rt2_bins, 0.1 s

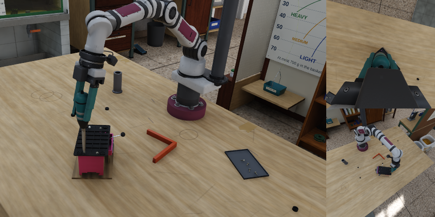R 579 105 233, 26 3 -97, 13 -99 0, 36. Camera 973 785 699, -63 -60 -49, -72 68 9

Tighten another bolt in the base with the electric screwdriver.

0 128 128 127 128 128 128 254
